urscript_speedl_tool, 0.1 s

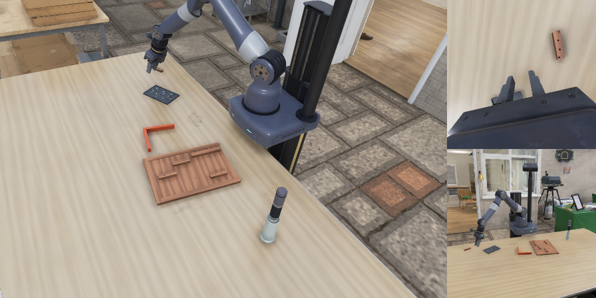R -292 813 1433, -31 94 15, 52 3 85, 32. Base. Camera 1641, 6 68 73, 100 -8 0

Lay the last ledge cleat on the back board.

speedl(in_tool([0.115, 0.112, 0.062, -0.11, 0.39, 0.06]), a=5)
rq_move(180)
set_base([0.000, 0.000, 0.00])
